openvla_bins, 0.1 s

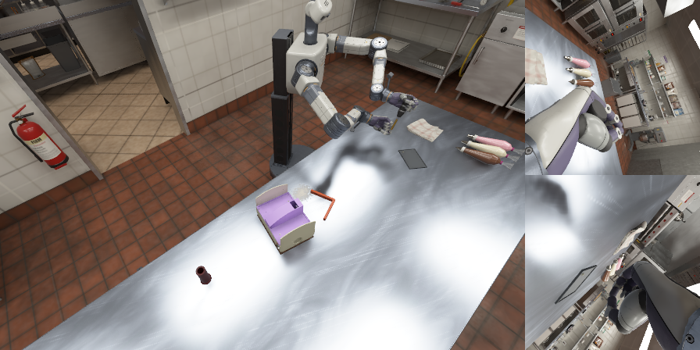R 722 -229 1438, 54 71 -46, 79 -24 57, 0, tips 18 39 106, 19 51 108, 6 44 70, -9 40 63, -21 40 57. L 774 -351 1276, 22 60 -76, -96 1 -27, 0, tips 18 -32 123, 21 -40 122, 5 -34 118, -10 -39 74, -22 -37 72. Base. Camera 1075, -7 -66 -75

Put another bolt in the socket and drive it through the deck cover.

128 128 128 128 128 128 0 128 128 128 128 128 128 128 128 128 128 128 128 128 128 128 128 128 128 128 128 128 0 128 128 128 128 128 128 128 128 128 128 128 128 128 128 128 128 128 128
